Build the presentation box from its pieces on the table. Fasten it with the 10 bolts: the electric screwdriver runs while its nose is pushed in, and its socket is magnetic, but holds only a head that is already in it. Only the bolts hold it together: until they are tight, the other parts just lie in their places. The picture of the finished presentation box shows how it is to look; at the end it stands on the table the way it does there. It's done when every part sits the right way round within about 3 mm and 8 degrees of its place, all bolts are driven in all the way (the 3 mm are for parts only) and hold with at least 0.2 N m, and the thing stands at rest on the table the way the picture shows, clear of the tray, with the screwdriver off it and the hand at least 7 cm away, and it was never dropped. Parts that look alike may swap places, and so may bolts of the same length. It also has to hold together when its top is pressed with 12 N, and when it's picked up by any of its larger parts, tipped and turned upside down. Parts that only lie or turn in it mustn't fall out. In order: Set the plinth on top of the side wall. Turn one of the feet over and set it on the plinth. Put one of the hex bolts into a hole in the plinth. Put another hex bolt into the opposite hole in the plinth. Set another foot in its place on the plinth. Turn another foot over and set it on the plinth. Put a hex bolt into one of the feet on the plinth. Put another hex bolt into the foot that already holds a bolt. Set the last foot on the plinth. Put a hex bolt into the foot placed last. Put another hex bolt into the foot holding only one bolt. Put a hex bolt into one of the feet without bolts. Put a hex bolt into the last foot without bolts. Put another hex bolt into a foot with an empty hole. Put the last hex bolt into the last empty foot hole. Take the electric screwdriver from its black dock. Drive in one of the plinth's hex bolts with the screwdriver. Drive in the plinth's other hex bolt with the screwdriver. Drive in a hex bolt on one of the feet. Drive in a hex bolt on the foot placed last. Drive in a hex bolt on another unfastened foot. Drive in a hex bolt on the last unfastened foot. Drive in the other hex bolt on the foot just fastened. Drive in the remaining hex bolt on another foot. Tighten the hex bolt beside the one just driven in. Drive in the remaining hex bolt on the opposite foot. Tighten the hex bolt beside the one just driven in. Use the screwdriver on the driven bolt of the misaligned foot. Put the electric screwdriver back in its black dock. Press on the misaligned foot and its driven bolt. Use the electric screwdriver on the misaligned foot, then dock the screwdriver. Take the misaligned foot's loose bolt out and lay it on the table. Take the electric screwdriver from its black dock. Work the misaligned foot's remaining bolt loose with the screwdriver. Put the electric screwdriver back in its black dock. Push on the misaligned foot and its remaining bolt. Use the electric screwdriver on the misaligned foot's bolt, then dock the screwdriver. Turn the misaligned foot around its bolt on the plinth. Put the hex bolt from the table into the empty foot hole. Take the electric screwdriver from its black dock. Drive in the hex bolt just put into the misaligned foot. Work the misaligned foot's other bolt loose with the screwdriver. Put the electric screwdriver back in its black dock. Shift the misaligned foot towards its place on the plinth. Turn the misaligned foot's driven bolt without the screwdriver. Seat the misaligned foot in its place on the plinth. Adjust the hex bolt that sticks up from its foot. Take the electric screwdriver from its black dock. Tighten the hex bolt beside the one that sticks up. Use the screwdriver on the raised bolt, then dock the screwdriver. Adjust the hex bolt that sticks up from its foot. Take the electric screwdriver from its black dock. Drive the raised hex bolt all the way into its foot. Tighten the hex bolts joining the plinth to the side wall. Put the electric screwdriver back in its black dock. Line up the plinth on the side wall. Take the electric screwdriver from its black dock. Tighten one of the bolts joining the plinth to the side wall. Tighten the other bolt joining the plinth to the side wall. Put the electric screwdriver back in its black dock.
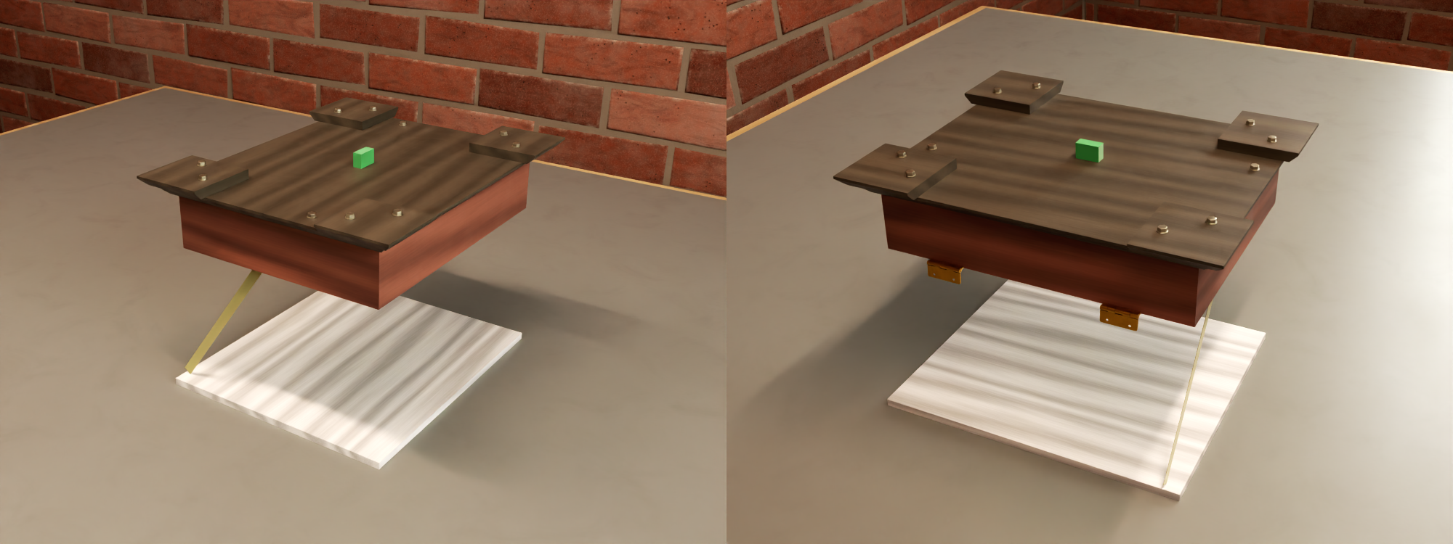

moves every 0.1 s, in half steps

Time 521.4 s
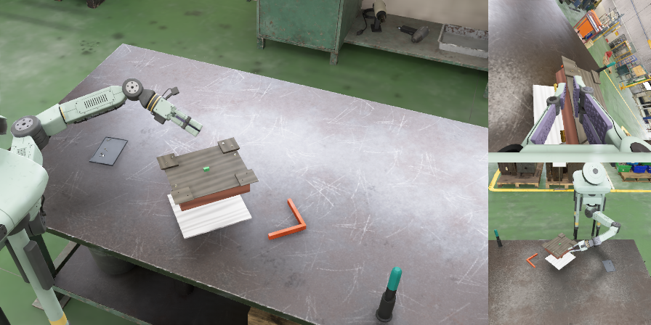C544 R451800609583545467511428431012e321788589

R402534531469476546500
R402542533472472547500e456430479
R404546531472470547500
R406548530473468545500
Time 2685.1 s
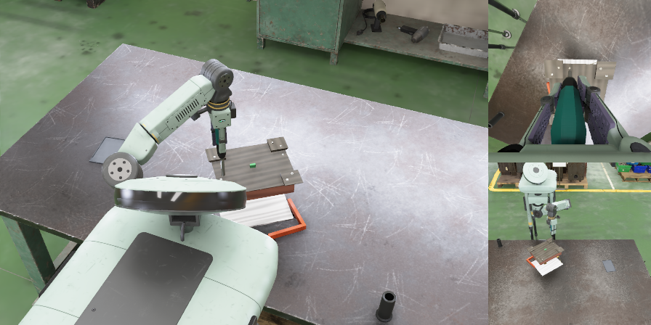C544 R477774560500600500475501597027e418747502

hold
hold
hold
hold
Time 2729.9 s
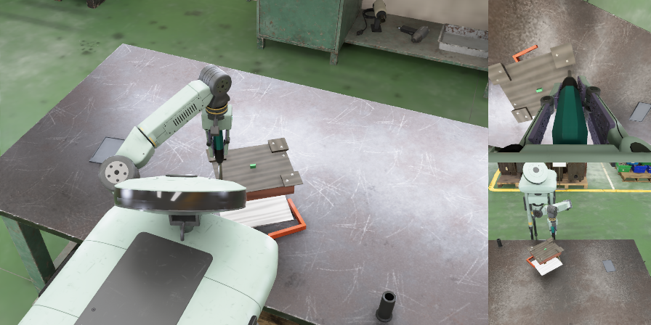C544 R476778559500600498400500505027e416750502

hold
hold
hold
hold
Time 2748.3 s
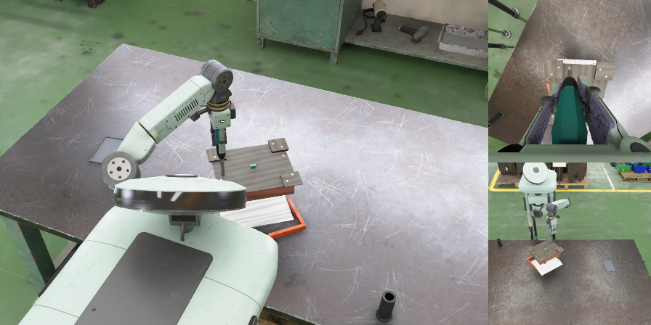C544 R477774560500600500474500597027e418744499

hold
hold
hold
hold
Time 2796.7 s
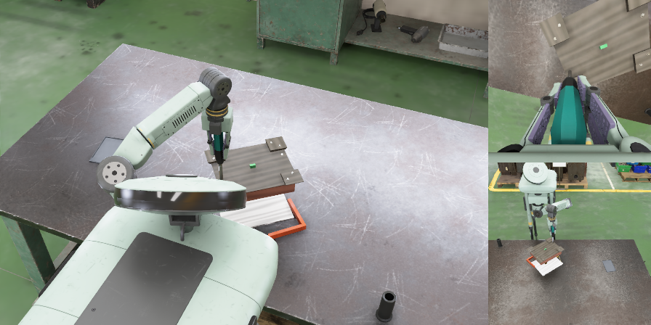C544 R476778558500600501599500489026e415747499

R500502500500488498500
R500502500500490498500
R502502500500490500500
R502502500500490500500
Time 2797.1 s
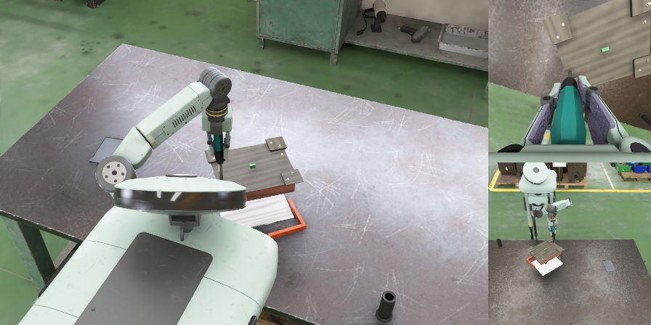C544 R477778558500600502600500497027e415747498

R500502500500488500500
R500502500500488498500
R500502500500490498500e497512507
R500502500500490500500
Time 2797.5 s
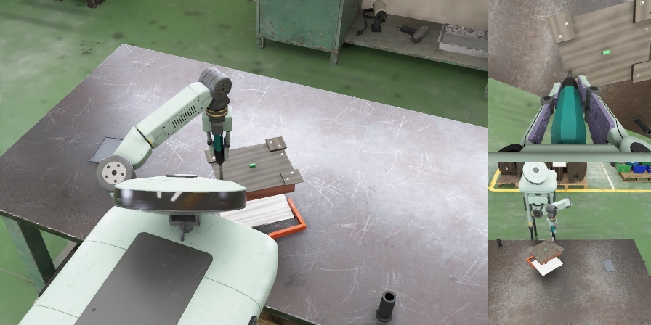C544 R476778558500600502600500503027e415746498

R500502502500490500500
R500502502500490500500e501506504
R500502500500490500500e497514509
R500502500500490500500
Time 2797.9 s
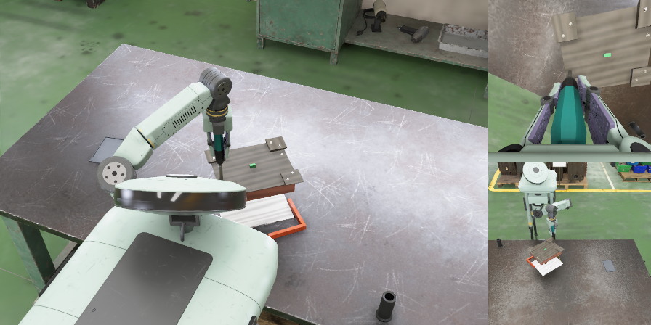C544 R476778558500600501599500511027e415748499

R500502500500488498500
R500502500500488500500
R500502500500490500500
R500502500500490500500
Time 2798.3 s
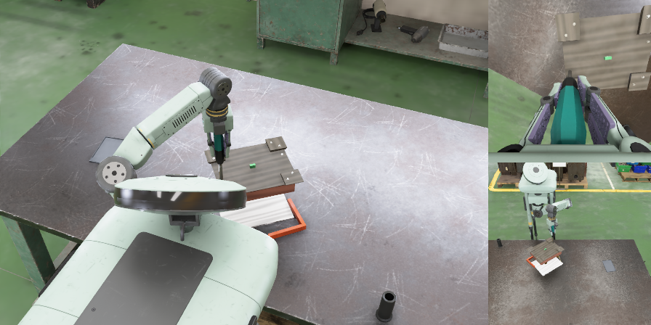C544 R476778558500600501598500519027e415748499

R500502502500490500500
R500502502500490500500
R502502500500488500500
R500502500500488500500
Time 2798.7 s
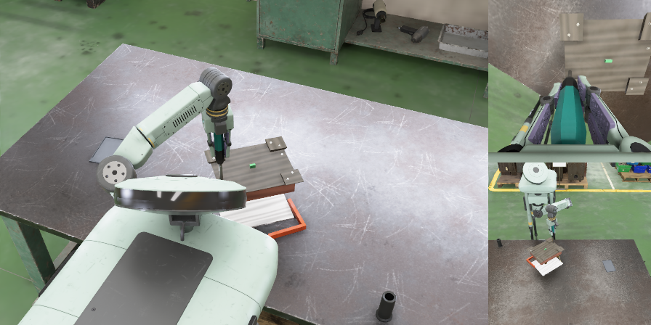C544 R476778558499600501596500526027e415747499

R500502500500490500500
R500502500500490498500
R500502500500490498500
R500502500500490500500e500504502
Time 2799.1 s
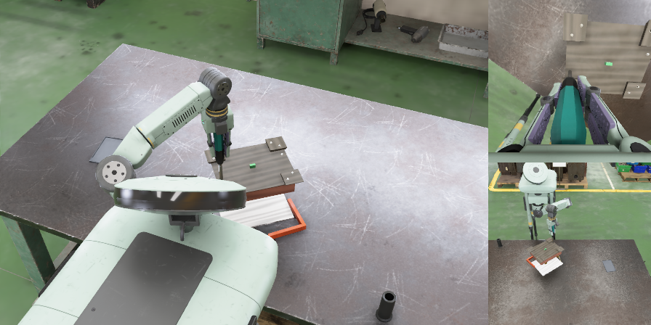C544 R476778558500600501594500533027e415746498

R502502500500488500500e499512508
R500502500500488500500
R500502500500490498500
R500502502500490498500
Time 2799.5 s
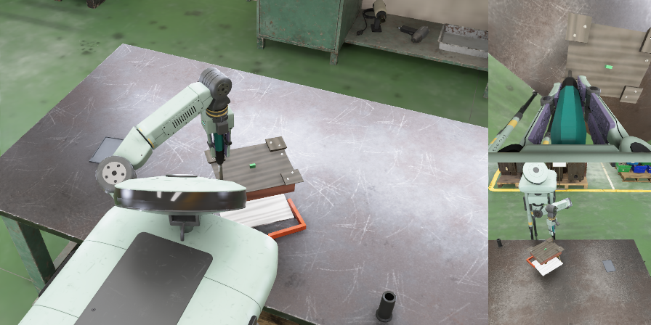C544 R476778558500600501591499540027e415747499

R500502502500490500500e499512508
R502502502500490500500
R500502502500490500500
R500502500500490500500
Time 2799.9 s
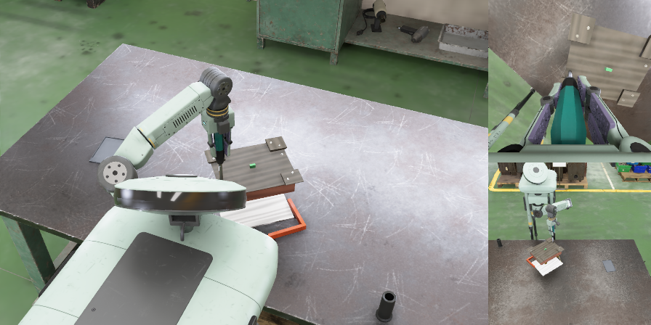C544 R476778558499600501588500547027e415748500

R500502500500488500500
R500502500500488500500
R500502500500490498500
R500502500500490498500
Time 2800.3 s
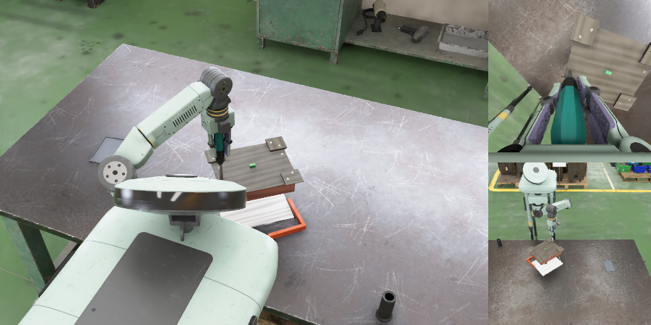C544 R476778558499600501585500553027e415747499

R500502500500490500500
R500502502500490500500
R500502500500490500500
R500502500500488500500
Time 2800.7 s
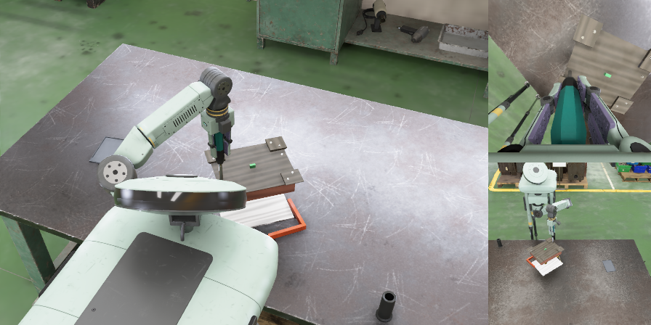C544 R476778558499600501581500559027e415747499

R500502500502490500500
R500502500500490500500
R500502502500490500500
R500502500500490500500e499506504
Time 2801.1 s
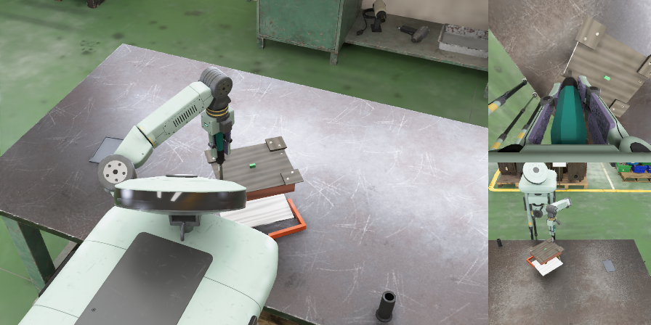C544 R476778558499600501576500565027e415746498

R500502500500490500500
R500502500500488500500e497512507
R500502502500488500500
R500502502500490500500
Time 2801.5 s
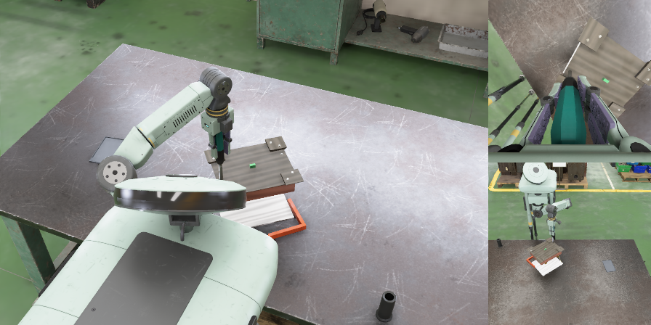C544 R476778558499600500570500571027e415747499

R500502500500490500500e499508504
R500502500502490500500
R500502500500490500500
R500502500500490500500
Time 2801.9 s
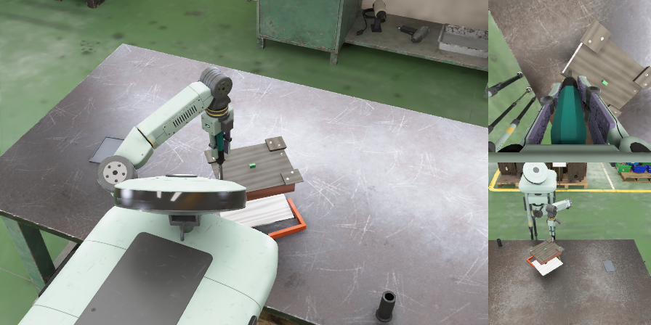C544 R476778558499600500565500576027e415748500

R500502500500488500500
hold
R500502500500496500500
hold
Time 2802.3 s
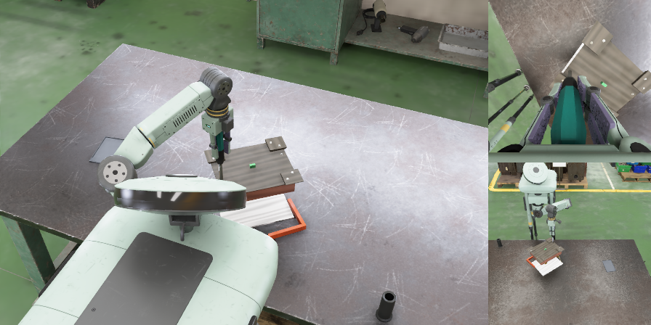C544 R476778558499600501561500579027e415747499

hold
hold
hold
hold
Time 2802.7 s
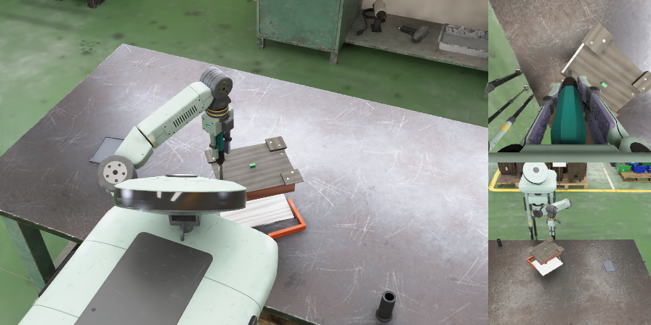C544 R476778558499600501561500579027e415747499

hold
hold
hold
hold
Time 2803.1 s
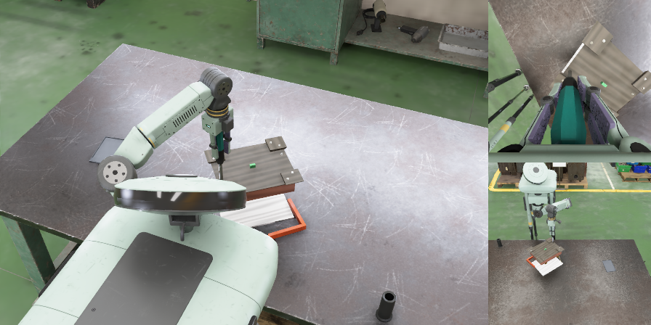C544 R476778558499600501561500579027e415747499

hold
hold
hold
hold
